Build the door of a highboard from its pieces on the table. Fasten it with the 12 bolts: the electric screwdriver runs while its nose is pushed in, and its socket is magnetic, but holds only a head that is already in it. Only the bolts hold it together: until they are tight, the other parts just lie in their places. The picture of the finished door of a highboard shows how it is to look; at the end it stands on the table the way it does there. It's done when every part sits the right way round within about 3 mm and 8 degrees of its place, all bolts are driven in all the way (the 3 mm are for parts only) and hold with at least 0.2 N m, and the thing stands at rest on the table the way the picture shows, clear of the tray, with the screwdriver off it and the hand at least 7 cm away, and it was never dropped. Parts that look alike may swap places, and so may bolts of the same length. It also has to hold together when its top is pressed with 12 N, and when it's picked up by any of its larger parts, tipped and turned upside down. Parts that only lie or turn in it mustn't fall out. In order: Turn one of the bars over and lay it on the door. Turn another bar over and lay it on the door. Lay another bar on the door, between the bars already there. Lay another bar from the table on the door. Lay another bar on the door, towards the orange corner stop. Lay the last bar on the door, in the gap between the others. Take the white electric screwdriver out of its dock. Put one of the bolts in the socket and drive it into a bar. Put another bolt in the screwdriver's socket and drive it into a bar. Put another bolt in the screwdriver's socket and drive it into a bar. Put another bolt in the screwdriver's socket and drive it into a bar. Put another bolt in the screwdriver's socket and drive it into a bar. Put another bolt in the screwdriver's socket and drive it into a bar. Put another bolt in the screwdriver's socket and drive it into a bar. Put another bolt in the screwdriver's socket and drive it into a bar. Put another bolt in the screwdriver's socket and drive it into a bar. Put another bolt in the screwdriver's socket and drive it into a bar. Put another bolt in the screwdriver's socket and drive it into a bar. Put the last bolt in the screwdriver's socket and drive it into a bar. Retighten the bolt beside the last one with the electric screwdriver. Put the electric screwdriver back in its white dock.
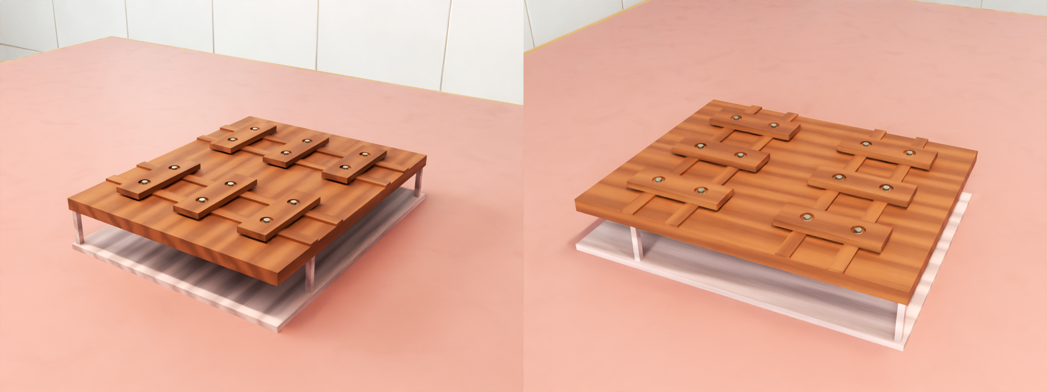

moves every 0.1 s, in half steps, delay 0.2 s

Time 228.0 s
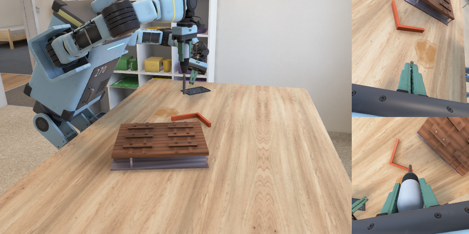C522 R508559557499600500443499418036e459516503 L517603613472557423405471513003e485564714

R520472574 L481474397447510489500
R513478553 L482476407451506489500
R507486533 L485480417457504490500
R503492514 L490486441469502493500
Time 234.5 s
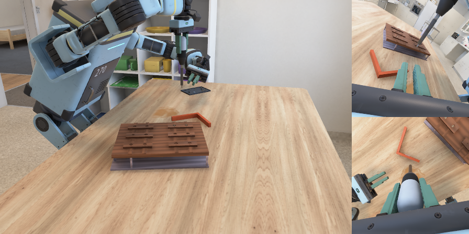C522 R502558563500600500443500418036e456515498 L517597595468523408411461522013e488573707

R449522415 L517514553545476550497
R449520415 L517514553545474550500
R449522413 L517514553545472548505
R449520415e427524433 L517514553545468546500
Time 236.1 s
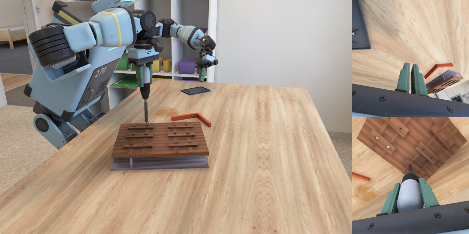C522 R471574510500600500443500418036e414531459 L532608643482585450556467424006e483544718

L520514554534440519500
L519516552534438515500
L515518551531436511500e500482498
Re500504500 L515520549531436509500
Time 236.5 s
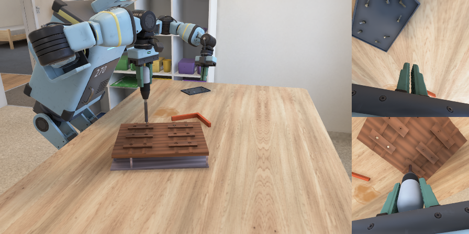C522 R471575510500600500443500418036e414532459 L536611655488593466588495453006e482542718

L515524545529436505500
L513530545528434503500
L514524539526438499500
L509532533522444498500
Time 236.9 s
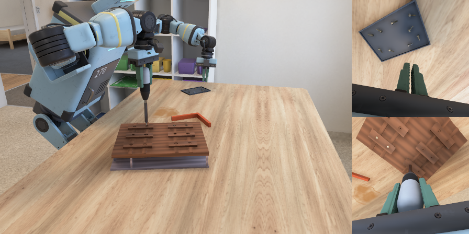C522 R471575510499600500443499418036e414532459 L540616666495599484600506501006e483541718

L508526523516456496500e506514497
L506520516512468497500
L503512510508482499500
L500504502
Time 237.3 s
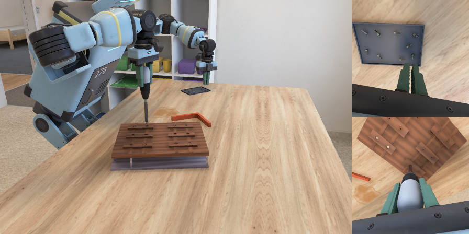C522 R471575510500600500443500418036e414532459 L542622672499600498592501539006e484542717

hold
hold
hold
hold
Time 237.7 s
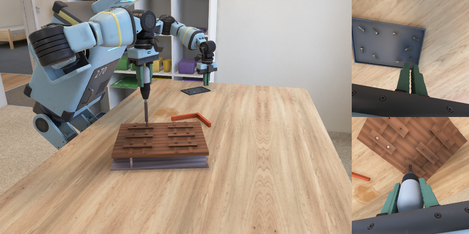C522 R471575510500600500443500418036e414532459 L542623673500600500590500543006e484542716

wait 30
R500500500
R500504500
R500508502
R500510500
R500512500
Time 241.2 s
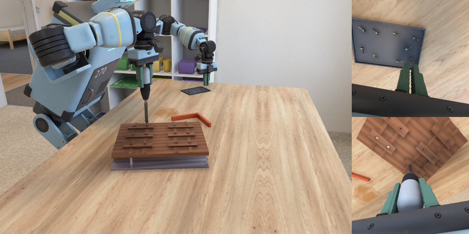C522 R471576510500600500443500418036e414533459 L542623673500600500590500543006e484542716

R498512500
R500510500
R500510500
R500510500
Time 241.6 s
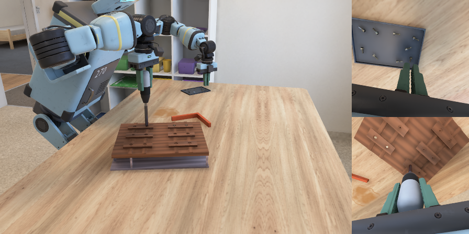C522 R471579510500600500443500418036e414534459 L542623673500600500590500543006e484542716

hold
R500506500
hold
hold
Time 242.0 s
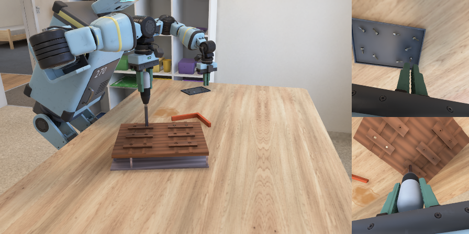C522 R471579510500600500443500418036e414534459 L542623673500600500590500543006e484542716

R500508500
hold
R500510500 L500510498500498500500
L502522496
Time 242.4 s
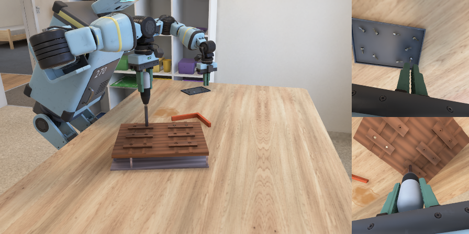C522 R471580510500600500443499418036e414534459 L542623673500600500590500543006e484542716

L502528498
R500508500 L500528498
R500510500 L500520498
L500512500
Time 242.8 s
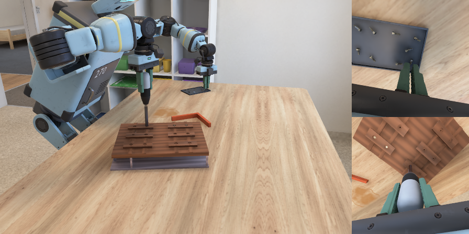C522 R471580510500600500443499418036e414534459 L542628673500600500590500544006e485544715

L502506500
R500510500
hold
hold
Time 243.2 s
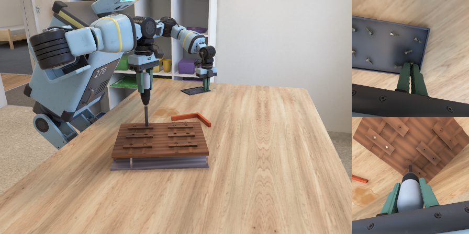C522 R471580510500600500443499418036e414534459 L542630673500600500590500544006e486545715

hold
R500510500 L500500500
hold
hold
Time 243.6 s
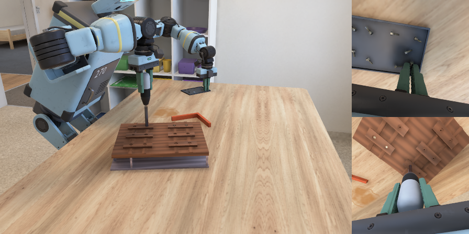C522 R471580510500600499443499418036e414535459 L542630673500600500590500544006e486545715

hold
R500510500
hold
hold
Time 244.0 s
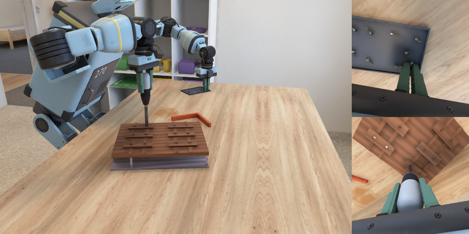C522 R471580510500600499443499418036e414535459 L542630673500600500590500544006e486545715

hold
hold
R500510500
hold
